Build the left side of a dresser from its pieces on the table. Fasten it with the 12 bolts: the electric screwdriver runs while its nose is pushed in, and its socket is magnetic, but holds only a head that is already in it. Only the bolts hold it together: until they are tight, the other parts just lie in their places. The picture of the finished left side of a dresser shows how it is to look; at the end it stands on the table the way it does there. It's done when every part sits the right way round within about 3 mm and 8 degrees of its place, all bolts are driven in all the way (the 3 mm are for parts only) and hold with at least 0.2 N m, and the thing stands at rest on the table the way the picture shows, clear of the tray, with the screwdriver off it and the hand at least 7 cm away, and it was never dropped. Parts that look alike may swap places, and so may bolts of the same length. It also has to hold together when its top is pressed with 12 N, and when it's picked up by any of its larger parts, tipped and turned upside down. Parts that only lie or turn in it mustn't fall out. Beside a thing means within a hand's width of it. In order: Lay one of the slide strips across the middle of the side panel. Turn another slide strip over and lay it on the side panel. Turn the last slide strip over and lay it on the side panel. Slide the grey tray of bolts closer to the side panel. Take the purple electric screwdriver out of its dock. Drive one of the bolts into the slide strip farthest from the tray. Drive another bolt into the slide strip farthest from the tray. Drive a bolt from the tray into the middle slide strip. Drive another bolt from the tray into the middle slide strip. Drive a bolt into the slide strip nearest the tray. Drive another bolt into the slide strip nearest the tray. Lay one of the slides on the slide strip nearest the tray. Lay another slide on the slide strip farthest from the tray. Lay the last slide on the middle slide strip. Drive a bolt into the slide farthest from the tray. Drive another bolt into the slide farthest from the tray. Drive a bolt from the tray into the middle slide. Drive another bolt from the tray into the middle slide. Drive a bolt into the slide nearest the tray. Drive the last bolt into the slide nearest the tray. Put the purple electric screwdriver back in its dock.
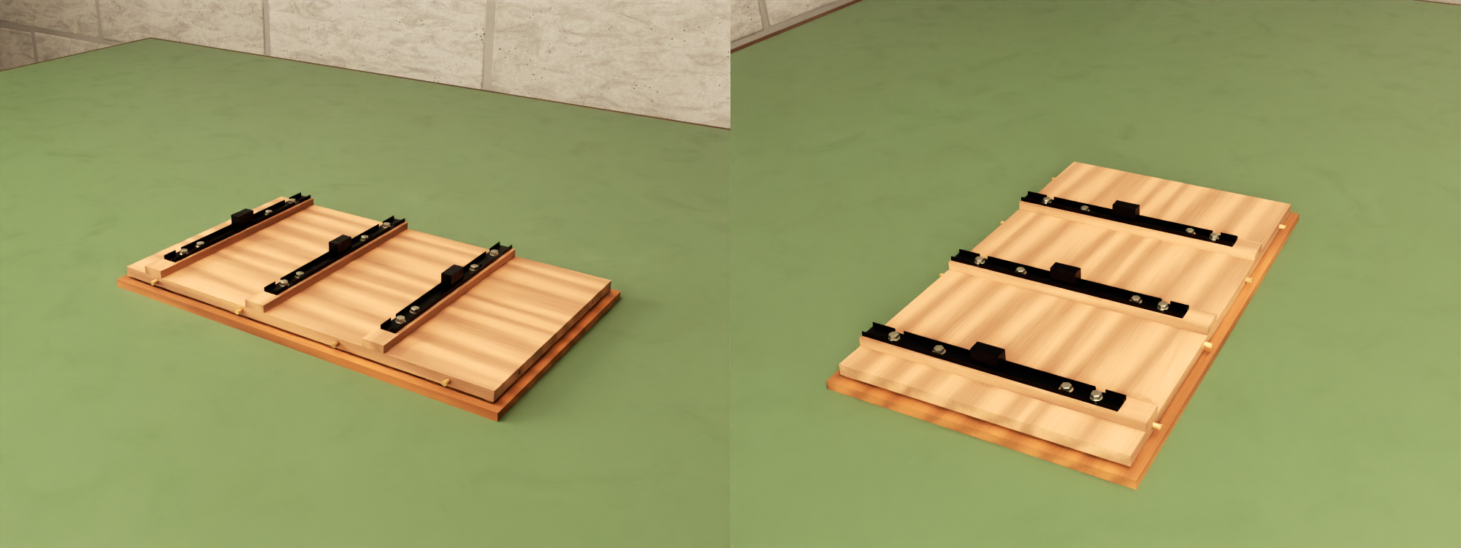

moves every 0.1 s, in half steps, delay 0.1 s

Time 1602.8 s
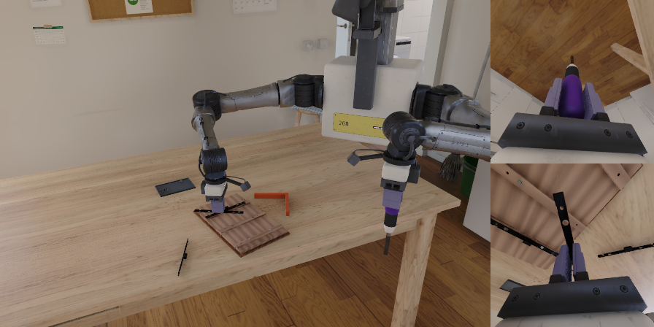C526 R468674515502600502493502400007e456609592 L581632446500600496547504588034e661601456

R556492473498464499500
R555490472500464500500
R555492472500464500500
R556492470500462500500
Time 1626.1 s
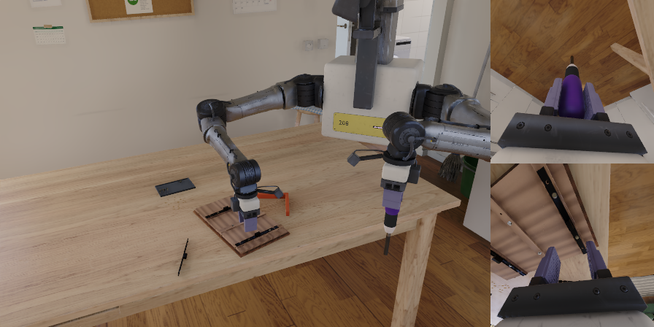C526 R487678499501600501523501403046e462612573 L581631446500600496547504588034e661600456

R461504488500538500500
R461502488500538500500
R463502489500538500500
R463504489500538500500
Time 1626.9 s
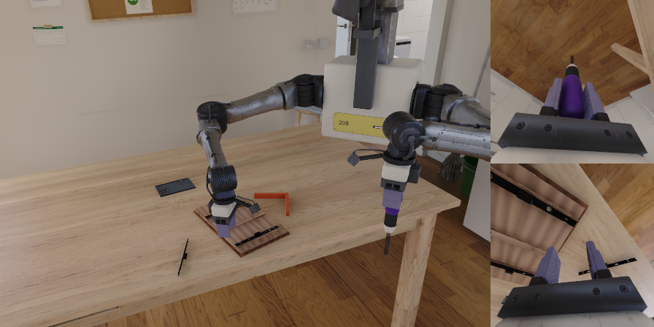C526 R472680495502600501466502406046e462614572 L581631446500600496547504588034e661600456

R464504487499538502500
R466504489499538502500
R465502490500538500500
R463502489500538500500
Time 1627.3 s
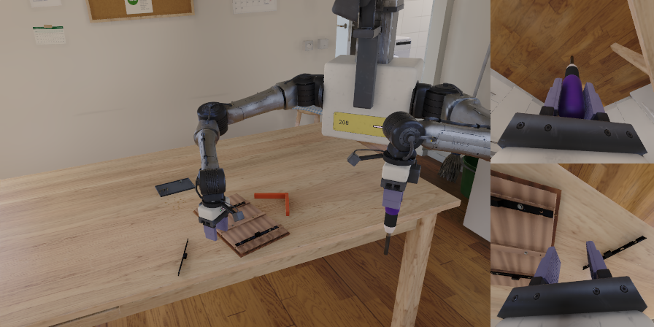C526 R464680493502600500441501419046e463615571 L581632446500600496547504588034e661600456

R463502489500538500500
R463500489500538500500
R465500490500538500500
R467502490500538500500e505498486
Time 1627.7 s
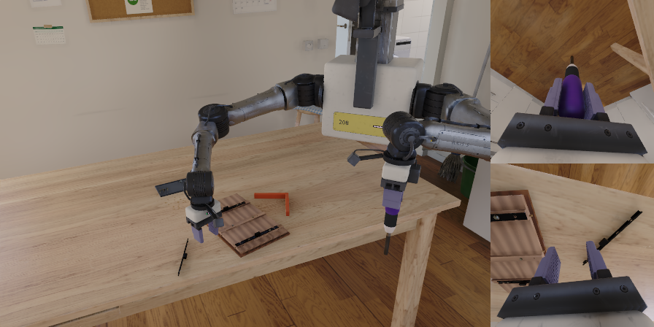C526 R457680491502600500420502440046e464616568 L581632446500600496547504588034e661600456

R467504490499538502500
R466502489499538502500
R464502487500538500500
R466502489500538500500
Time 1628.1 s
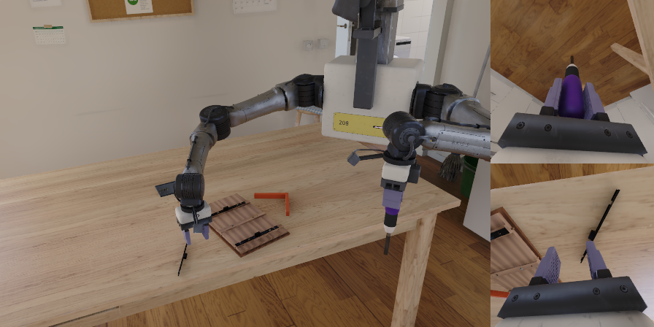C526 R450681489502600499406502465046e466616565 L581632446500600496547504588034e661600456

R465502490500538500500
R463500489500538500500
R465500490500534500500
R467500490500530500500
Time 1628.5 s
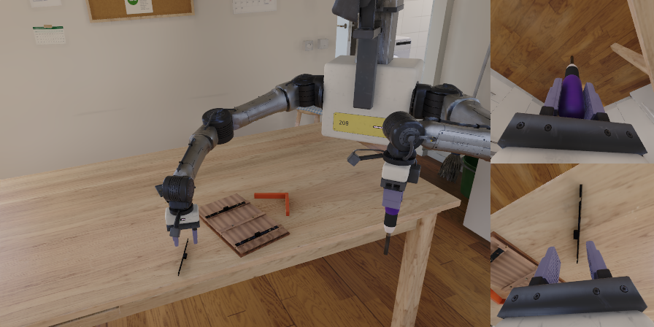C526 R443681486502600499400502492046e469617560 L581632446500600496547504588034e661600456

R475502493499522502500
R486502495499514502500
R492500497502508501500
hold
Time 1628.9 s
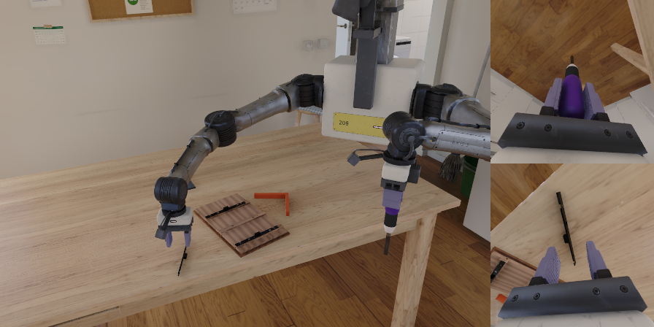C526 R439682485502600499400502504046e471618556 L581632446500600496547504588034e661600456

hold
hold
hold
hold
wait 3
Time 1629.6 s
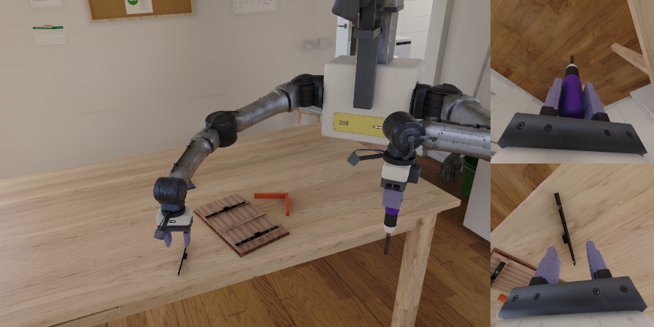C526 R439682485501600499400501504046e471618556 L581632446500600496547504588034e661600456

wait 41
R500502500500500500494
R501506506
R501512511
R500524523e485502526
R500532533498498499500
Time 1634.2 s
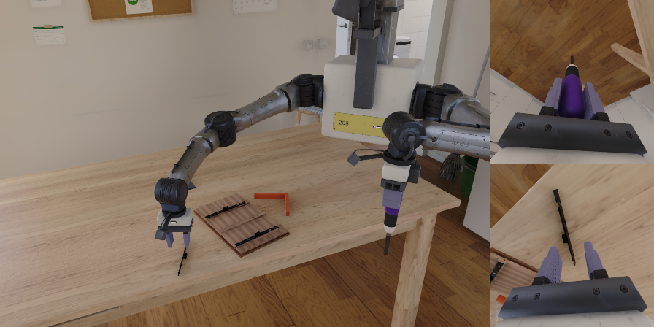C526 R439684488501600499400501504040e469619559 L581632446500600496547504588034e661601456

R499536534
R498532529
R496530518
R494522508
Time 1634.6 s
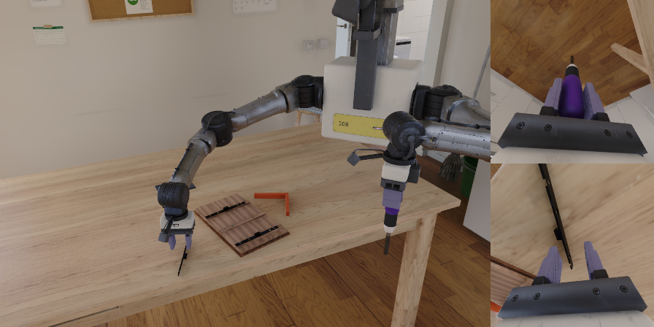C526 R439692494502600498400502504040e467621565 L581631446500600496547504588034e661601456

R489514501
R486506499
R486502499
R484500501
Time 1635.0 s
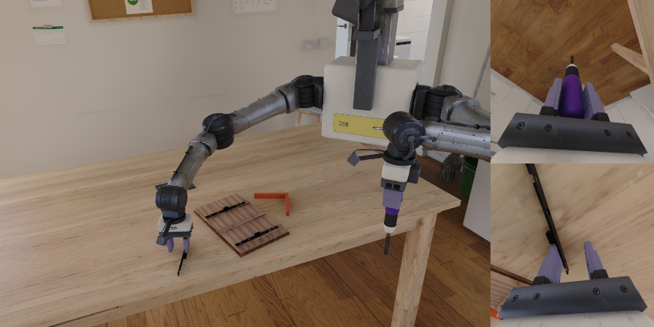C526 R436693494502600498400502504040e468623563 L581632446500600496547504588034e661601456

R484500501
R487498500
R491492498
R498488496
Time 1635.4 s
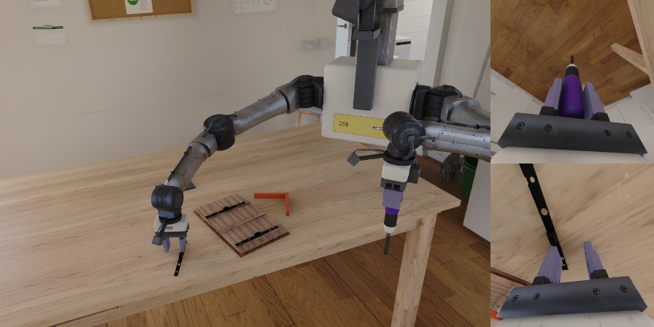C526 R433693494502600498400502504040e469623562 L581632446500600496547504588034e661601456

R508480486
R517476478
R523476467
R524478466
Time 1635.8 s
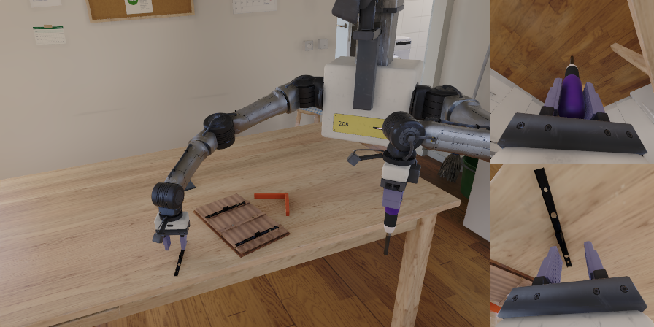C526 R436688490502600498400502503040e469621560 L581632446500600496547504588034e661601456

R519482472
R511490483
R503496492
hold
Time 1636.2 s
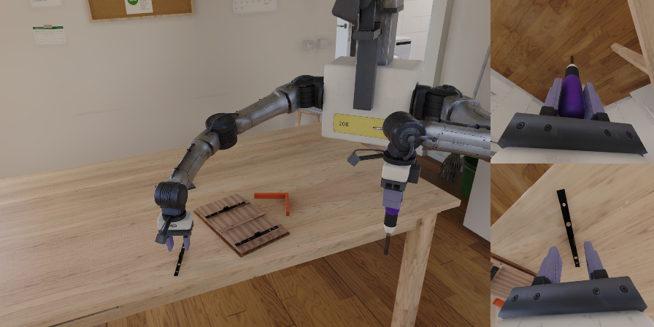C526 R439686486502600498400502504040e471620556 L581632446500600496547504588034e661601456

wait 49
R500502500500500500480
R500506500
R500512500
R501520498
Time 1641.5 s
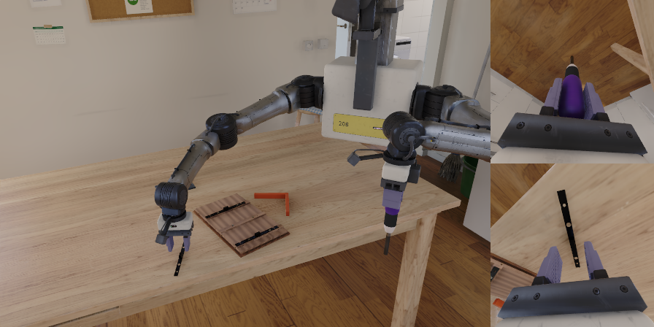C526 R439687486502600498400502504040e472621556 L581632446500600496547504588034e661601456

R503526500
R502526501
R499524502
R500518500
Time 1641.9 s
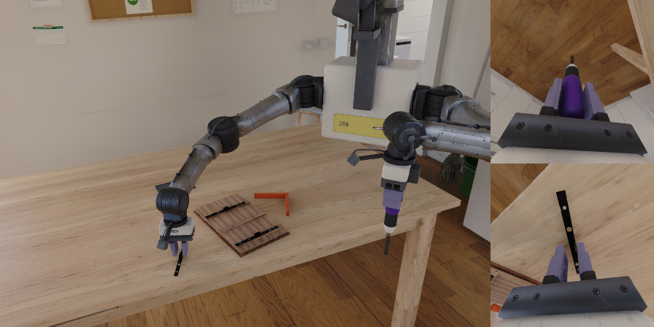C526 R439692486502600498400502504020e473624555 L581632446500600496547504588034e661601456

R501510498
hold
R497500500
R497500500500500500480
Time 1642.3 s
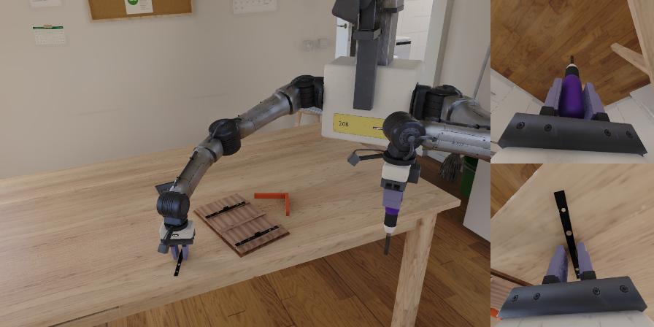C526 R439694486502600498400502504020e474625554 L581632446500600496547504588034e661601456

R500500500
hold
hold
hold
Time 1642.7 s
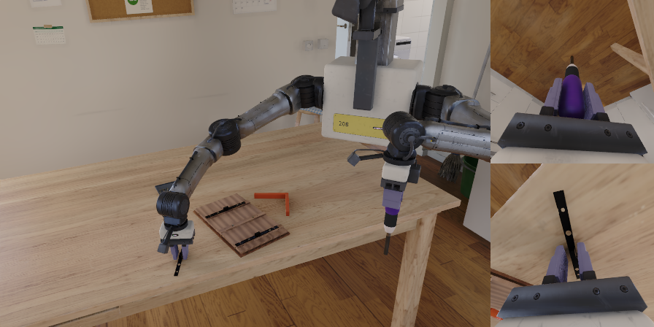C526 R439694486502600498400502504020e474625554 L581632446500600496547504588034e661601456

hold
hold
hold
hold
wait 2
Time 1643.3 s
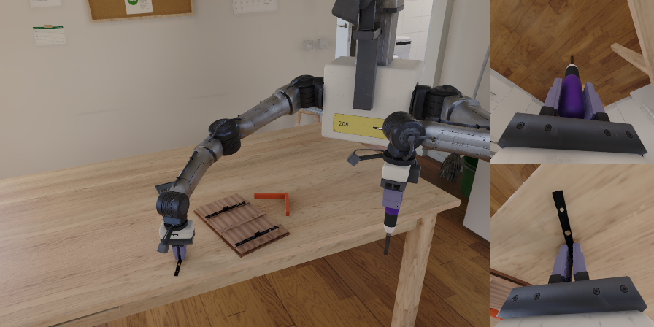C526 R439694486502600498400502504007e474625554 L581632446500600496547504588034e661601456

R500498500
R500496500
R500488500
R500480500
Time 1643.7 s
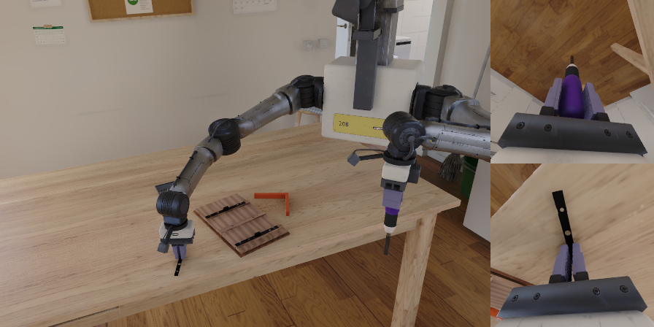C526 R439693486502600498400502504007e473624555 L581632446500600496547504588034e661601456

R500472500
R497472500
R497478500
R501484498
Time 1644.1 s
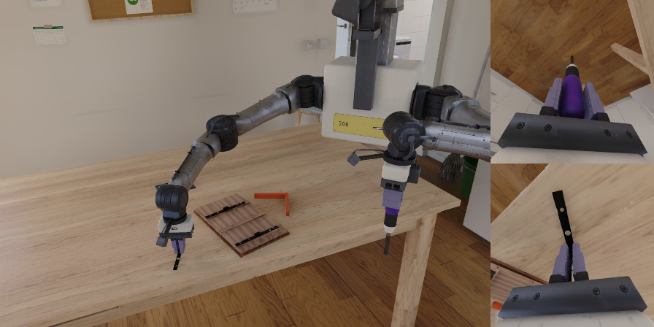C526 R439688486502600498400502504007e471622557 L581632446500600496547504588034e661601456

hold
hold
hold
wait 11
R498494499
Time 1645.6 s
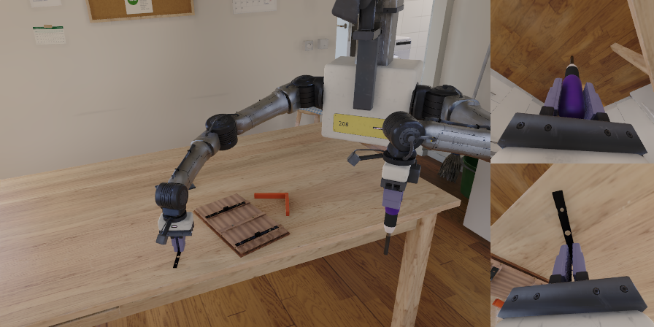C526 R439687486502600498400502504007e471621557 L581632446500600496547504588034e661601456

R500486500
R506476505500504500500
R517468514502510501500
R532468527500518500500e466472550
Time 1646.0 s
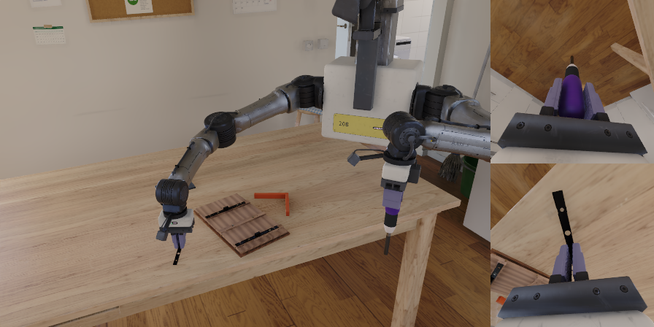C526 R441682487501600499400501507007e468618560 L581631446500600496547504588034e661601456

R546472538500526500500
R554480547500534500500
R561486552501538498500
R565488553500538497500
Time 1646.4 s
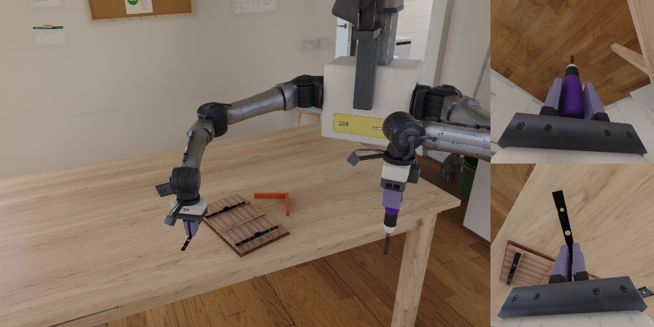C526 R452677497500600498405501530007e461614574 L581632446500600496547504588034e661601456

R568486550500538497500
R568486550501540498500e485488549
R568486553501540498500
R567488554501538498500
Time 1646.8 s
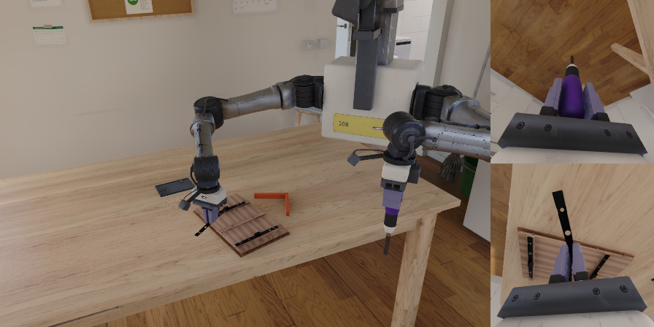C526 R467674507500600498417501556007e458612586 L581632446500600496547504588034e661601456

R564488555501538498500
R560490549500538500500
R558494545500536500500
R549506538501530498500e497498520
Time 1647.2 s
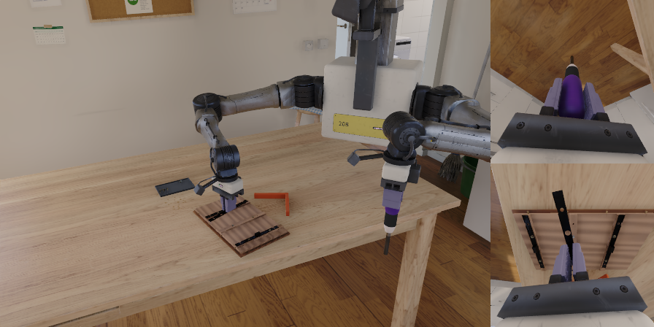C526 R481672518499600498435501576007e456612594 L581632446500600496547504588034e661601456

R538518529501522498500
R521530519501514498500
R508538506
R500534500
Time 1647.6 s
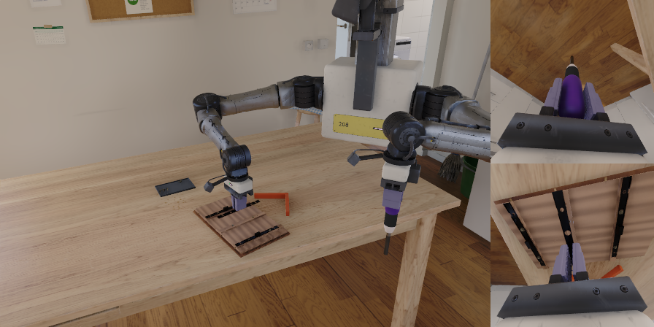C526 R486678522500600499445501583007e456614596 L581632446500600496547504588034e660601456

R500522500
R500510500
hold
hold
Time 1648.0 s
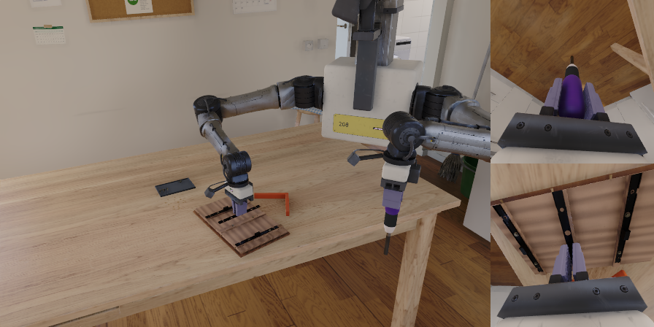C526 R486681522500600499444501583007e456615595 L581632446500600496547504588034e660601456

R500500500
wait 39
R500504500
R501506498
R501508498
R501510498
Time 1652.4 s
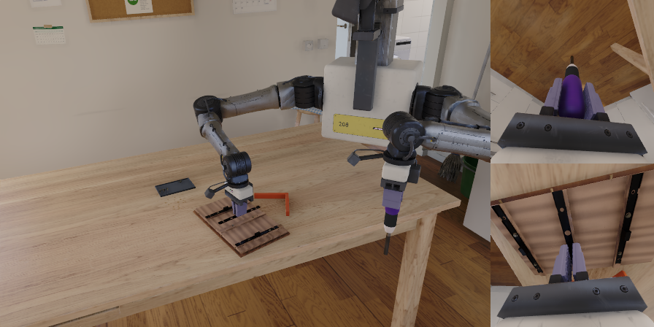C526 R486682522500600499444501583007e456615595 L581632446500600496547504588034e660601456

R501512498
R503512500
R503512500
R500510500
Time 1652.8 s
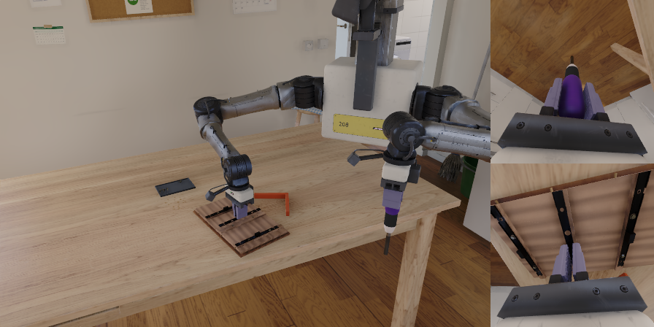C526 R487684522500600499444501583007e457617595 L581632446500600496547504588034e660601456

R500510500
R500512500
R500514500
R500512500
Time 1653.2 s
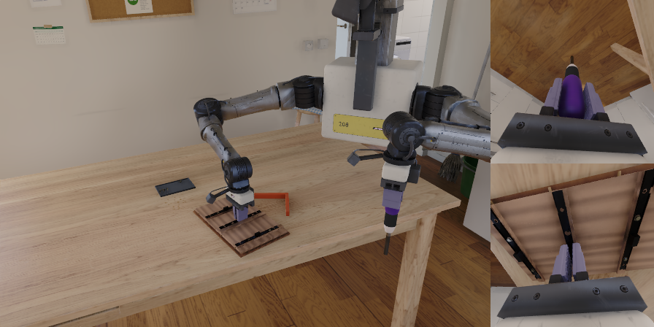C526 R487687522500600499444501583007e457618594 L581632446500600496547504588034e660601456

R500508500
R501506498
R501506498
R500506500
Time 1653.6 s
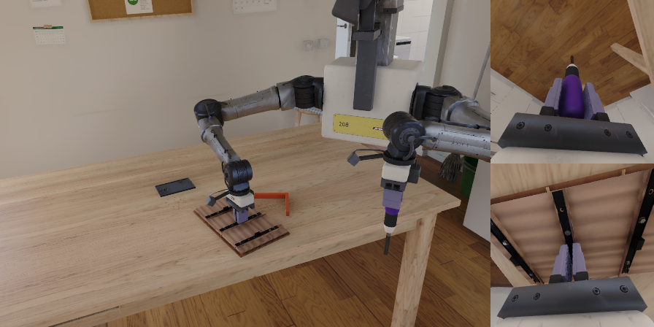C526 R487688522500600499444501583007e457618594 L581632446500600496547504588034e660601456

R500506500
hold
hold
R500500500
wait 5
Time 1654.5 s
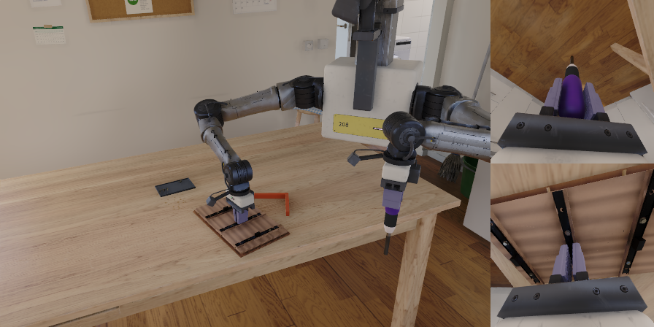C526 R487688522499600498444501583007e457619594 L581632446500600496547504588034e660601456

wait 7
R500502500
R500504500
hold
hold
R503502500
hold
hold
R502502501
hold
R499504502
hold
hold
R498502499
hold
hold
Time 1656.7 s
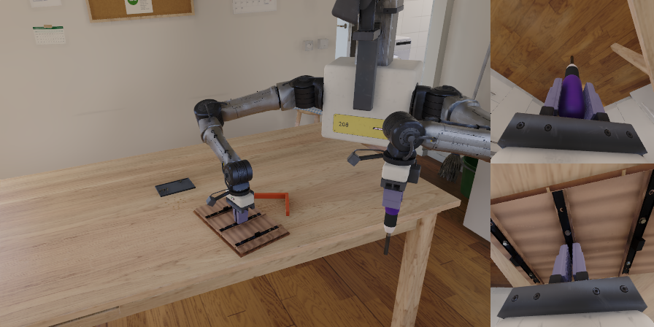C526 R487688522500600499444501583007e457619594 L581632446500600496547504588034e660601456

R500502500500500500525
hold
hold
hold
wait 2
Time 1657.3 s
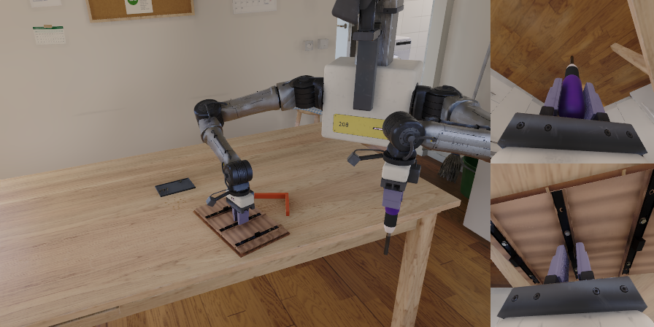C526 R487689522499600499444501583025e457619594 L581632446500600496547504588034e660601456

hold
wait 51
R501498498
R501498498500500500468
hold
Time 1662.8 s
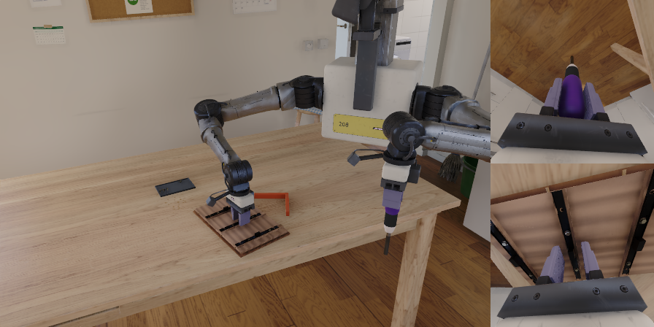C526 R487689522500600499444501583032e457619594 L581632446500600496547504588034e660601456

R500498500
hold
R500500500
hold
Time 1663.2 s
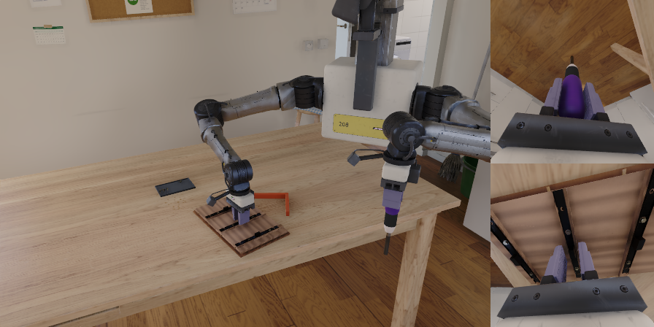C526 R487688522500600499444501583014e457619594 L581632446500600496547504588034e660601456

hold
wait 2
R501502498
R501502496
R501502498
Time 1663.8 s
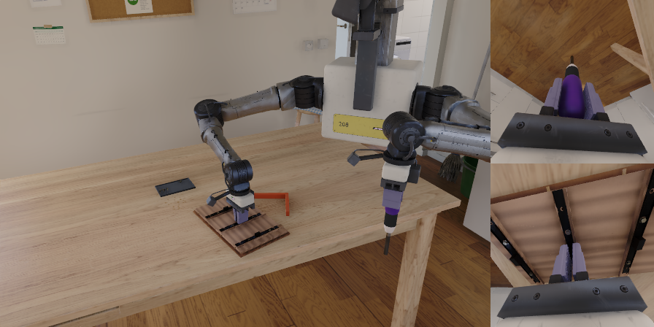C526 R487688522499600499444501583007e457619594 L581632446500600496547504588034e660601456

hold
R500502500
hold
R499502502
hold
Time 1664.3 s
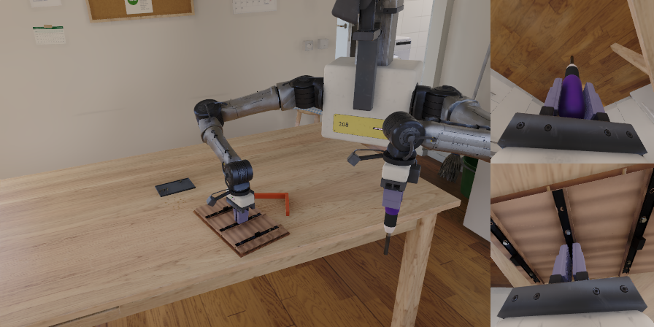C526 R487688522500600499444501583007e457619594 L581632446500600496547504588034e660601456

hold
R498502499
R500502497
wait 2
R501502498
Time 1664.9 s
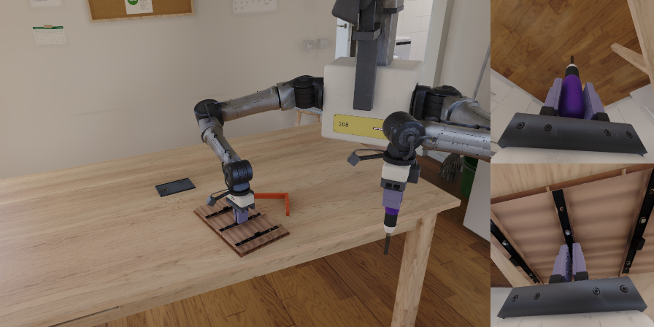C526 R487688522499600499444501583007e457619594 L581632446500600496547504588034e660601456

hold
R500502500500500500525
hold
hold
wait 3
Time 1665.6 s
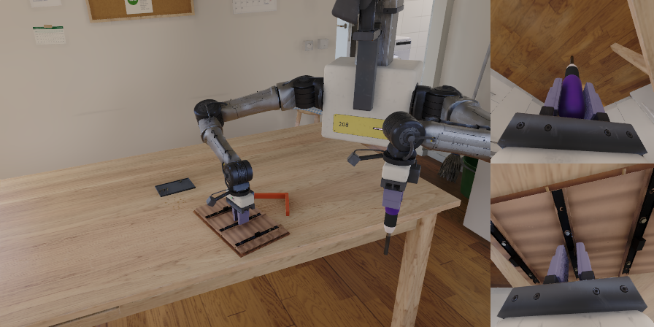C526 R487689522499600499444501583026e457619594 L581632446500600496547504588034e660601456

hold
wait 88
R500496500
R502490501
R500476500
